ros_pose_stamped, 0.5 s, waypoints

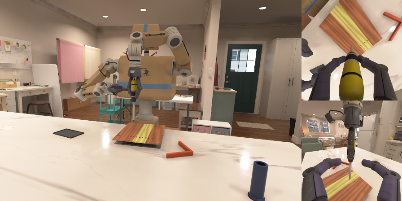R 363 -23 268, 58 82 0, 82 -58 0, 46, tips 0 -32 130, 0 30 130. L 407 44 251, 0 0 -100, 57 82 0, 25, tips 0 21 146, 0 -21 146. Base. Camera 1319 361 378, -96 -24 -16, -24 97 4
right_pose: {position: {x: 0.3632, y: -0.0232, z: 0.2677}, orientation: {x: -0.626, y: -0.324, z: -0.630, w: 0.325}}
right_gripper: {position: 0.0458}
right_thumb: {thumb_x: 0.0000, thumb_y: -0.0319, thumb_z: 0.1299}
right_index: {index_x: 0.0000, index_y: 0.0304, index_z: 0.1304}
left_pose: {position: {x: 0.4068, y: 0.0443, z: 0.2512}, orientation: {x: -0.301, y: -0.953, z: 0.001, w: 0.001}}
left_gripper: {position: 0.0248}
left_thumb: {thumb_x: 0.0000, thumb_y: 0.0208, thumb_z: 0.1456}
left_index: {index_x: 0.0000, index_y: -0.0206, index_z: 0.1458}
base: {forward: 0.0000, left: 0.0000, turn_left: 0.000}

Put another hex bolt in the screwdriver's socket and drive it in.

right_pose: {position: {x: 0.4120, y: 0.0510, z: 0.2667}, orientation: {x: -0.630, y: -0.323, z: -0.627, w: 0.326}}
right_gripper: {position: 0.0459}
right_thumb: {thumb_x: 0.0000, thumb_y: -0.0314, thumb_z: 0.1297}
right_index: {index_x: 0.0000, index_y: 0.0304, index_z: 0.1303}
left_pose: {position: {x: 0.4077, y: 0.0447, z: 0.2518}, orientation: {x: -0.301, y: -0.953, z: 0.001, w: 0.000}}
left_gripper: {position: 0.0097}
left_thumb: {thumb_x: 0.0000, thumb_y: -0.0014, thumb_z: 0.1365}
left_index: {index_x: 0.0000, index_y: 0.0124, index_z: 0.1289}
